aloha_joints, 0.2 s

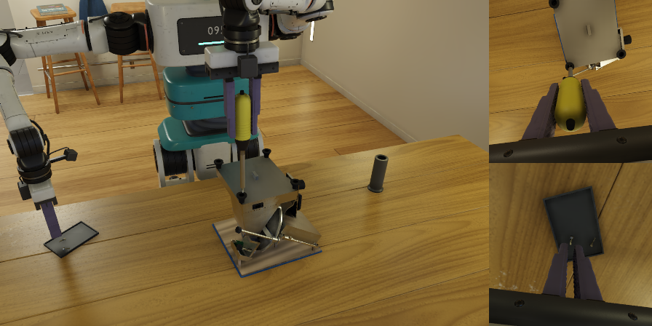R joints 72 90 -101 107 -99 62 -85, 323 -481 43, 0 0 -100, 97 24 0, 9. L joints 113 -7 -96 46 -68 100 -126, 524 -43 369, 1 0 -100, -1 100 0, 34. Torso joints 389. Base. Camera 1229 -258 753, -81 25 -53, 30 96 0
[1.967, -0.127, -1.667, 0.795, -1.192, 1.738, -2.195, 0.26, 1.250, 1.573, -1.757, 1.871, -1.730, 1.086, -1.477, 0.07, 0.389, 0.000, 0.000, 0.000]

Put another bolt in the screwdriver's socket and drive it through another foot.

[1.969, -0.127, -1.666, 0.796, -1.192, 1.739, -2.194, 0.19, 1.247, 1.572, -1.759, 1.868, -1.731, 1.080, -1.477, 0.08, 0.389, 0.000, 0.000, 0.000]
